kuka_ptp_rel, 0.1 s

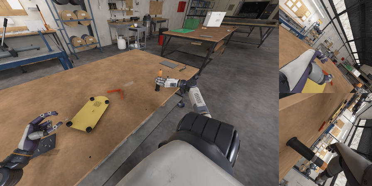R joints -17 40 54 86 113 -62 -163, 439 -658 151, 92 -38 -6, 37 92 -11, 96, tips 16 -12 123, 21 106 124, 4 106 125, -13 107 121, -28 104 102. L joints 19 30 -27 103 114 -24 5, 560 46 201, 0 -100 0, -97 0 -26, 47, tips 15 -16 125, 24 -78 126, 7 -78 125, -10 -41 66, -21 -39 59. Torso joints 627. Base. Head -45 42. Camera 109 -59 586, 53 -53 -67, -71 -71 0

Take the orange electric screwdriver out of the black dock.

R: PTP_REL {A1 2.35, A2 1.38, A3 -1.85, A4 -2.38, A5 -0.30, A6 0.27, A7 -0.38}
L: GRIP(47.2)
